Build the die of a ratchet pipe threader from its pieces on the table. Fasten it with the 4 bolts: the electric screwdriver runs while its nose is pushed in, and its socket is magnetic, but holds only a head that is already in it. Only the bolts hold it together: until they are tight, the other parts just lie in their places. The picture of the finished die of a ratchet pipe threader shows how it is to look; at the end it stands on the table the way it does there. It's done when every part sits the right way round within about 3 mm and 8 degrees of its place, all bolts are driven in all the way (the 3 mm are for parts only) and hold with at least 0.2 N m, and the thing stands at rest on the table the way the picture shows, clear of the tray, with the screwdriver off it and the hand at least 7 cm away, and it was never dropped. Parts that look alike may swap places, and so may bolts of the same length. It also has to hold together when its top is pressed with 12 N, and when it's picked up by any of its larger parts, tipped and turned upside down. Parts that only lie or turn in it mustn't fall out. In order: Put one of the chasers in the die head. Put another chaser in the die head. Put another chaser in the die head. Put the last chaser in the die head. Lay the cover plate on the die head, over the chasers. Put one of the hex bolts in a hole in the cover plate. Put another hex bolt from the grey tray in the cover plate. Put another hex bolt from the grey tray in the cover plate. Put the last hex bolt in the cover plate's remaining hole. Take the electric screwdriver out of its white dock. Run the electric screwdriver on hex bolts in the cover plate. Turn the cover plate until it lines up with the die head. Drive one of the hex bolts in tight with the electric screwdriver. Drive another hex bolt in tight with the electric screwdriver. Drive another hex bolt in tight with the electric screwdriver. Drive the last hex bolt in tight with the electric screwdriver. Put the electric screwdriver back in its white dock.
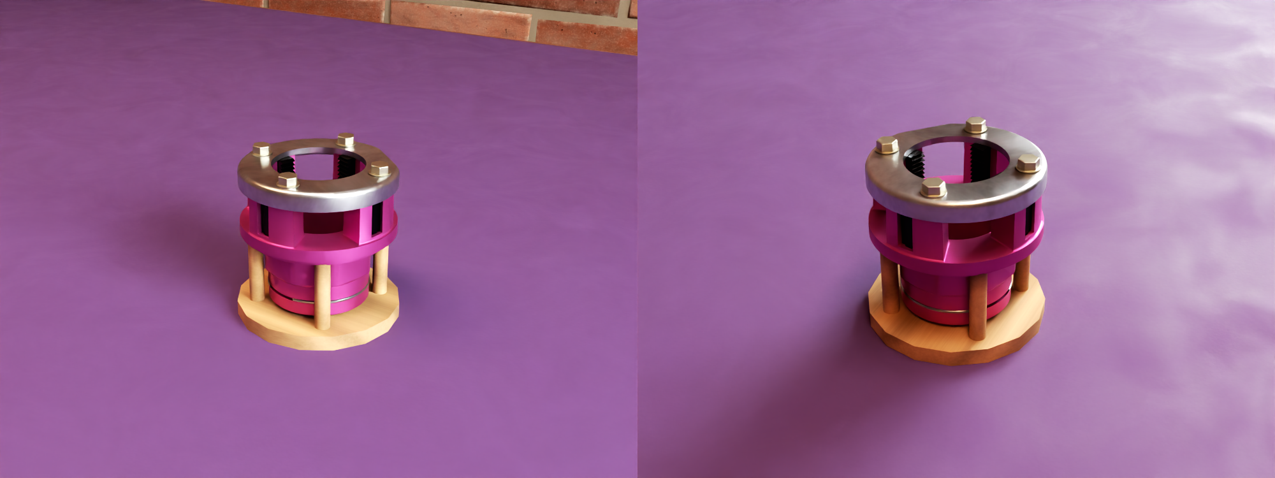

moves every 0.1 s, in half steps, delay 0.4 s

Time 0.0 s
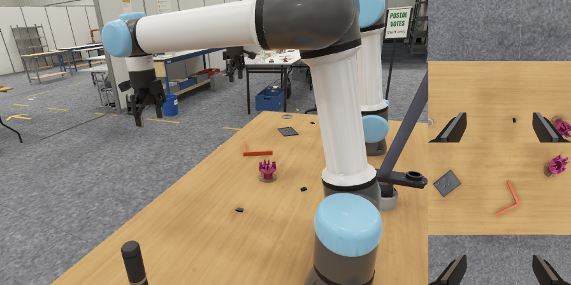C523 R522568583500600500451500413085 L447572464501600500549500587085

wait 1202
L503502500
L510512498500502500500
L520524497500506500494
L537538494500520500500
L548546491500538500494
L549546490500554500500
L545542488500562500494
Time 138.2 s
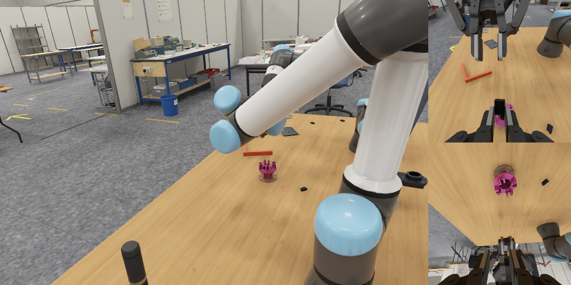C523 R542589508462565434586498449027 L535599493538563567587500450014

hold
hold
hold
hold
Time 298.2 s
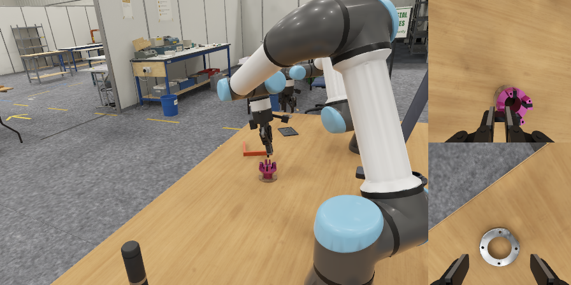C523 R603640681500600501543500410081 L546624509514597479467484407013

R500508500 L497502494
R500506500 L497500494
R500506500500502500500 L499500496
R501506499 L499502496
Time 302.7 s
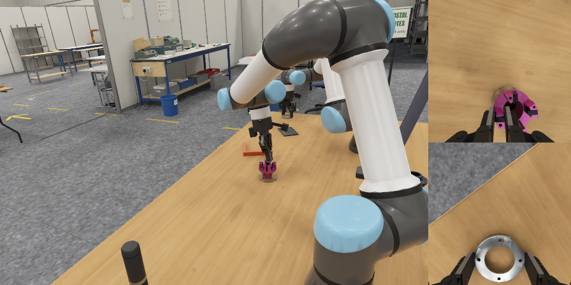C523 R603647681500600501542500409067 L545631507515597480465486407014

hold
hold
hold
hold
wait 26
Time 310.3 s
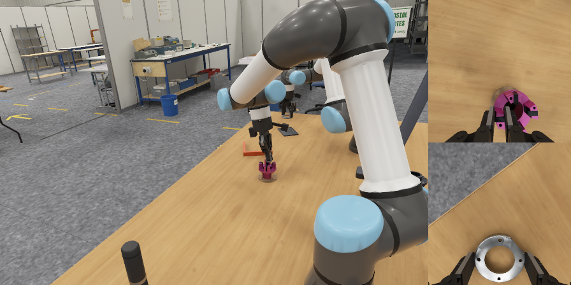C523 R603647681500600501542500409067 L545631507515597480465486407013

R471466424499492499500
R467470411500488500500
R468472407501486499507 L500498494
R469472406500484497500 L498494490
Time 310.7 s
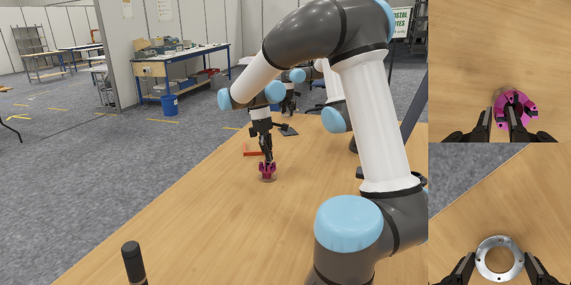C523 R601642676500600501544501410067 L545631507515597480465486407022

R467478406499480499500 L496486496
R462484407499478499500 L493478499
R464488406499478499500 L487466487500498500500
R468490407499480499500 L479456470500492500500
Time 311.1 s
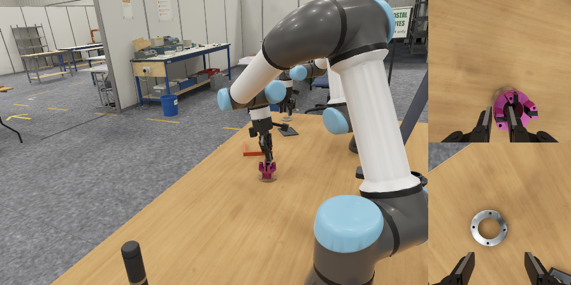C523 R594635656501600502552501415065 L545631507515597480465486407022

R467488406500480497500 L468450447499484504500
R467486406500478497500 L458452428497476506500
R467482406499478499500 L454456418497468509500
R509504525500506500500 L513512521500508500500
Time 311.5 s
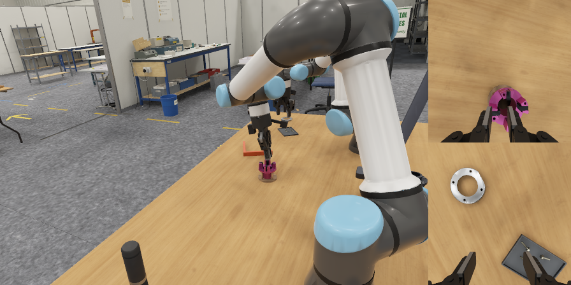C523 R587632635502600502565501424065 L543625504515597480467486407022

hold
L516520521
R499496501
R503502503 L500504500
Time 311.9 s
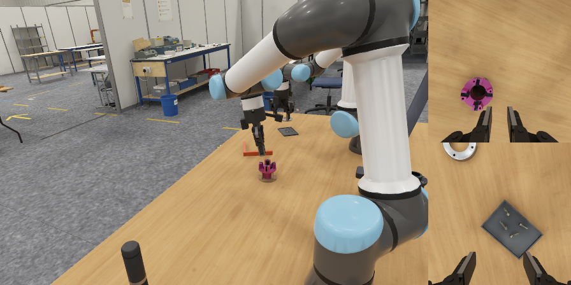C523 R581628617503600504575501434065 L535615491513598483483485403022

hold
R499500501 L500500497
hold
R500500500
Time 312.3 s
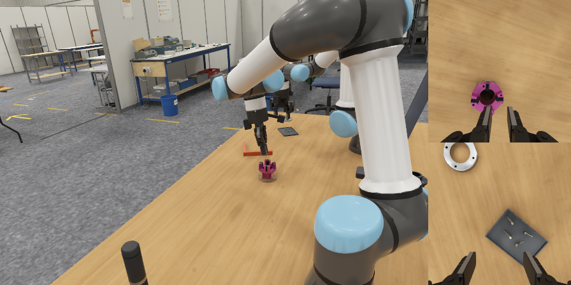C523 R583630625503600503571500429065 L540619499514597481473485405022

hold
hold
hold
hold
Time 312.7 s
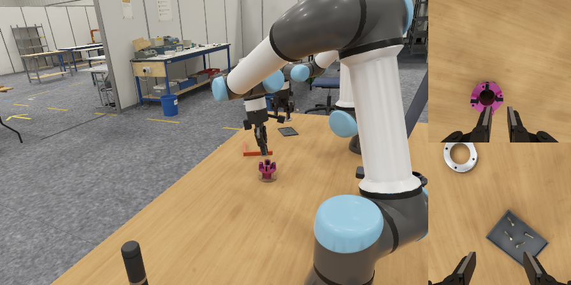C523 R583630625503600503571500429065 L539619498514597481473485405022

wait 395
R500500503 L499500499
R506502514 L493496487
R512504531500502500507 L486494475500498500500
R520502551499506501500 L477490458500492500500
R526498568499512501507 L468484441500484503507
R532494582500518503500 L460478427499476507500
R538492590500522503507 L455474417497468509500
R540494593499524501500 L453474414496460510500
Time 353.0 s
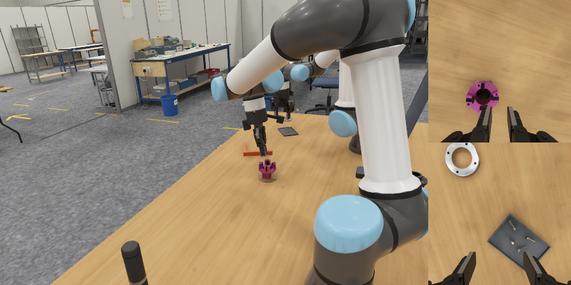C523 R585631630503600503570500428072 L537619494514597481475485404022

R539498592499524501500 L451474416496454510507
R536512586500522503500 L454472416497448511500
R529524573500518503500 L455470417496444513500
R520536554500514500500 L454468418494442511500
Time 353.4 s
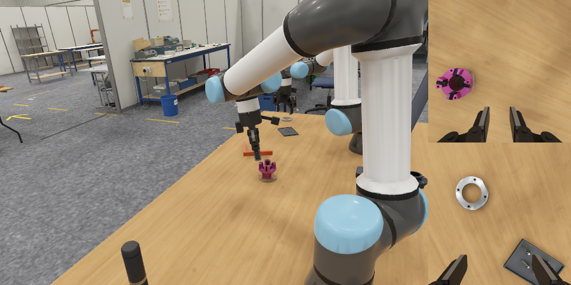C523 R593630649501600502559501419085 L528614477513598483496484401029

R512540534501508499500 L451470418494442511507
R504538516 L448472418496442513500
R500528506 L447474420497442511500
R500516500 L448476418496444510500
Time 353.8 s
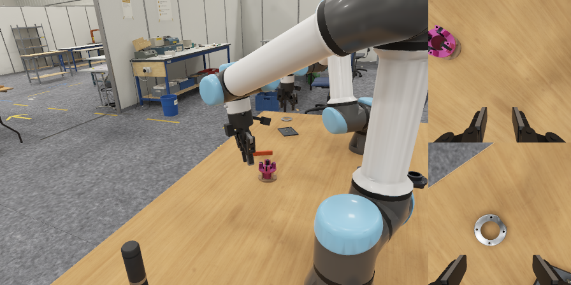C523 R600633666500600500545500411085 L518608458512598487536483408036

R500504500 L448474416496444510507
L450472414499442510500
L450472414499442510506
R500500500500502500500 L450472411497442509500
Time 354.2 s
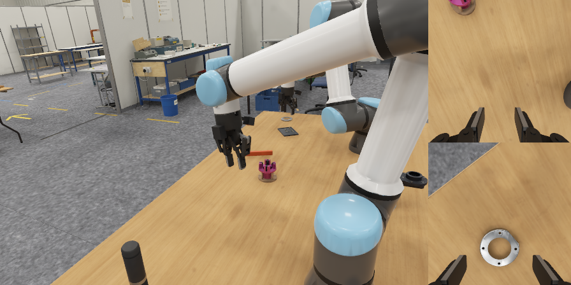C523 R601640670500600500544500410085 L507602441509599490573486434043

L451470410499442507500
L451470410499440507500
L451472413499442507500
L451472416499442507500
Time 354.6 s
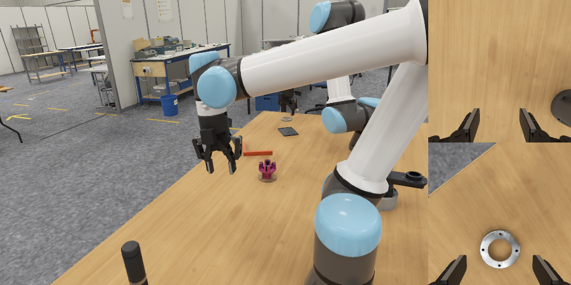C523 R601640670500600500543500410085 L496596422506600493595492471056

L450470414500442506500
L450470414499442504500
L447470411499442504500
L448472413501444504500
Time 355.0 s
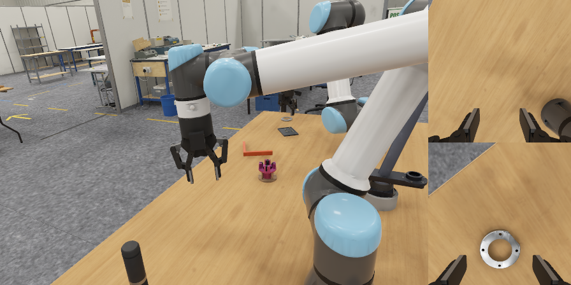C523 R601641670500600500543500410085 L486590402504600496599497515056

L447474411501444504500
L450480414500452503500
L453484417500460503500
L457490424500468503500
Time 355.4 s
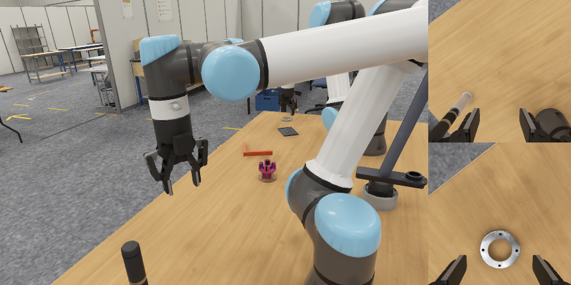C523 R601640670500600500543500410085 L475583383502600498583499556056

L461496431499476501500
L468502444500486500500
L477506455499490501500
L484514470
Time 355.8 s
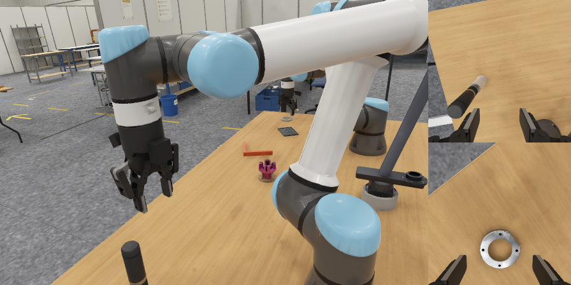C523 R601640670500600500543500410085 L464579364500600501559500581056

L490516485
L496512493500500500500
hold
hold
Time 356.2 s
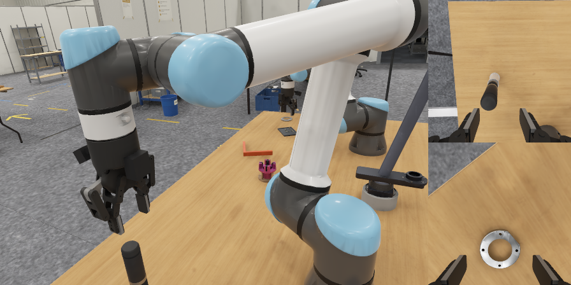C523 R601641670500600500543500410085 L458580353499600500549500587056

hold
hold
hold
hold
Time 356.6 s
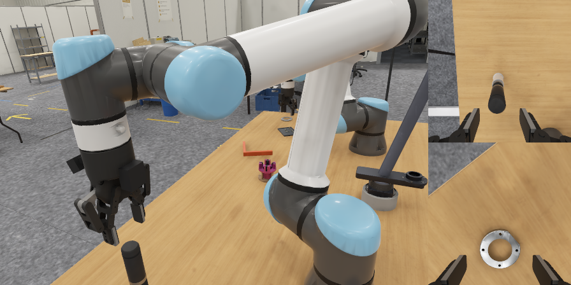C523 R601641670500600500543500410085 L457582351500600501549500587056

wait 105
R500504500500500500496
R500514497
R500522497
R499526499
R497524500
R497520500
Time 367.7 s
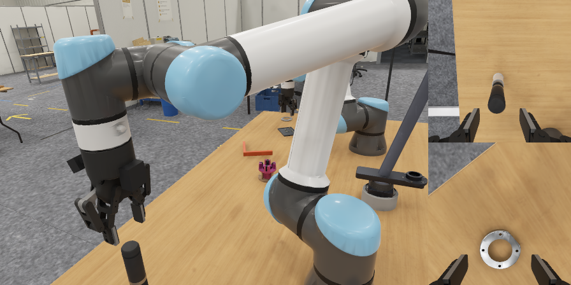C523 R601642669500600500543500410081 L457582352500600501549500587056

R499514499
R499506499
hold
R500500500500500500484
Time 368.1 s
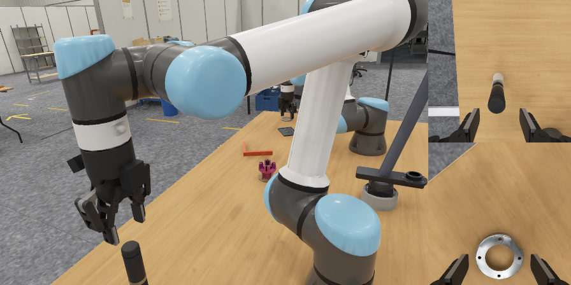C523 R600647669500600500543500410081 L457582352500600501549500587056

hold
hold
R500500500500500500495
hold
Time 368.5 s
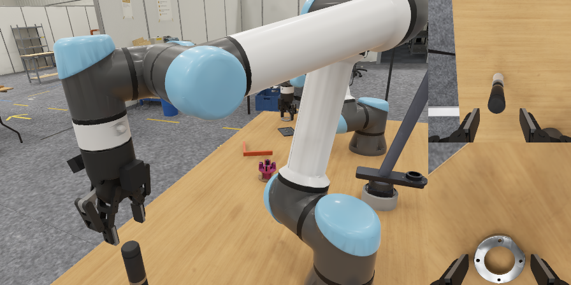C523 R600648669500600500543500410074 L457582352500600501549500587056

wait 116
R500498500
R497488494
R493474487500498500500
R487466468500496500500
R483464446500494500500
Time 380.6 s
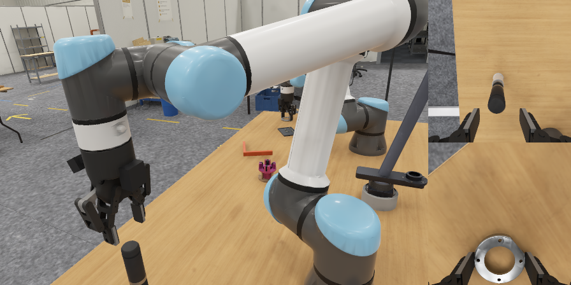C523 R600648669500600500543500410067 L457582352500600501549500587056

R475466431500492500500
R471470418499490499500
R467472411500486497500
R465474410500482497500
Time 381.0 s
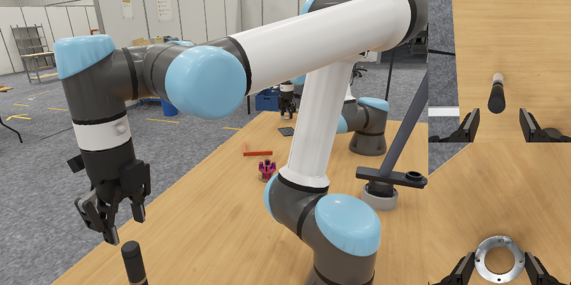C523 R598642664500600501545501411067 L457582352500600500549500587056

R464478408499480499500
R465480407499478499500
R467482408499478499500
R468484410499478499500
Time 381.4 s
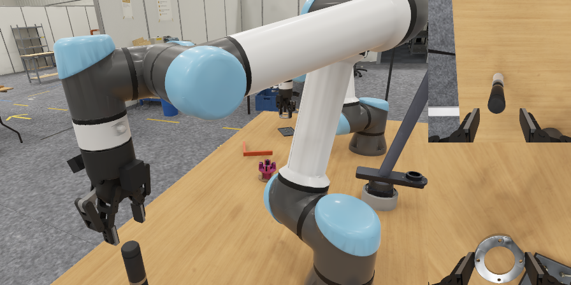C523 R591635646501600502553501415067 L457582352500600500549500587056

R468486410499478499500
R465486407500478497500
R467486408500478497500
R467484408499478499500
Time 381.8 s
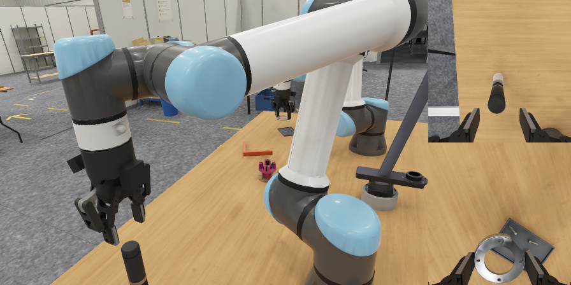C523 R584631625502600502566500425067 L457582352500600500549500587056

R467486408499478499500
R467488406499478499500
R467490403499478499500
R468488404499478499500
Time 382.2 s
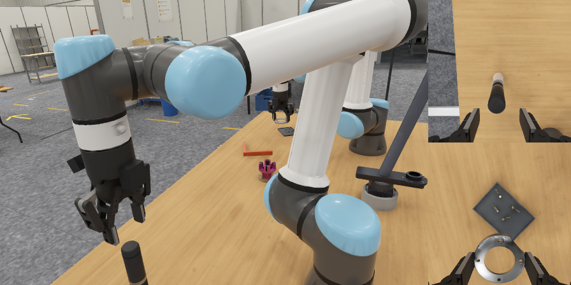C523 R577628605504600504578499437067 L457582352500600500549500587056

R469488406497478497500
R467490406497478497500
R464490406497478497500
R461488406499478499500
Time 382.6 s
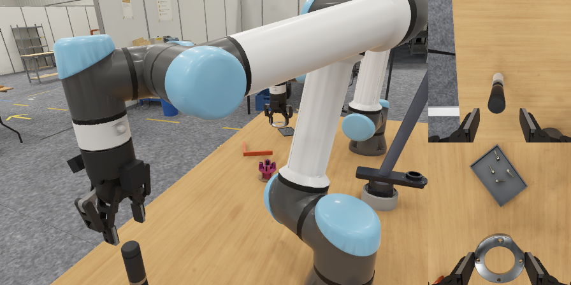C523 R570625584505600505587498451067 L457582352500600500549500587056

R461492406499478499500
R462494407497478497500
R465498404497478497500
R468500398497478497500
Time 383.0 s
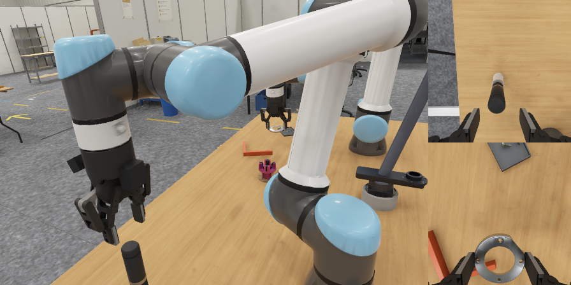C523 R563623563506600506594496467067 L457582352500600500549500587056

R468502398497480497500
R465500401497480497500
R464498406496482499500
R464500408497486500500
